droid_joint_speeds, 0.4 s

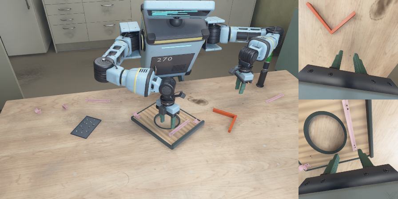R joints 121 32 -97 99 -93 82 -55, 530 -131 79, 6 2 -100, 84 54 6, 58. L joints 129 70 -96 130 -87 89 150, 397 303 130, 0 0 -100, -100 0 0, 33. Torso joints 351. Base. Camera 1366 -363 876, -79 13 -60, 18 98 -1

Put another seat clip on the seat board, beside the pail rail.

[-0.01, 0.62, -0.01, 0.19, -0.15, -0.14, -0.39, 0.48, 0.00, 0.00, 0.00, 0.00, 0.00, 0.00, 0.00, 0.70, -0.001, 0.000, 0.000, 0.000]
